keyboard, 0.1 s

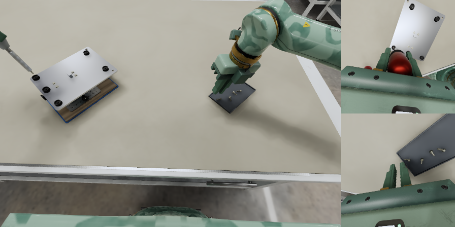R 152 392 319, -20 98 0, 95 20 26, 11. L -415 222 353, 16 96 23, 82 0 -57, 36. Base. Camera 454, 0 86 51, 100 0 0

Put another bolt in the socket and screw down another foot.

R> d14 f5 s1 k2 e3 l3 L> a2 f1 x36
